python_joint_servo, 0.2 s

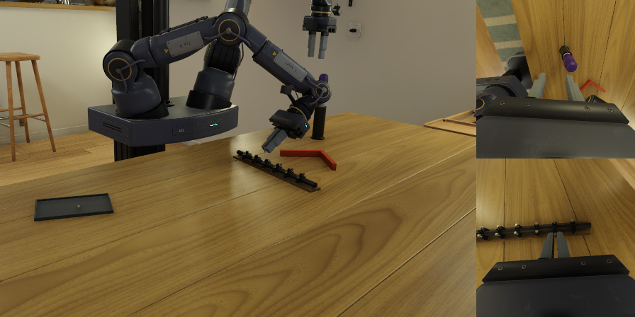R joints -38 82 -7 55 -39 99 -30, 482 -15 46, -13 -77 -63, -99 17 0, 6. L joints -33 1 -41 97 -20 80 -105, 372 339 283, -1 -1 -100, 98 -18 -1, 38. Torso joints 454. Base. Camera 1264 -976 397, -65 70 -30, 72 69 5
right.servo_j([-0.670, 1.425, -0.124, 0.964, -0.680, 1.733, -0.528])
right.gripper.move(0.006)
left.servo_j([-0.582, 0.018, -0.717, 1.702, -0.342, 1.392, -1.832])
left.gripper.move(0.038)
torso.move(0.454)
base.move(0.000, 0.000, 0.000)

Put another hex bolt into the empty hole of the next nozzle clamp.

right.servo_j([-0.666, 1.419, -0.126, 0.976, -0.682, 1.725, -0.528])
right.gripper.move(0.000)
left.servo_j([-0.582, 0.018, -0.717, 1.701, -0.343, 1.392, -1.831])
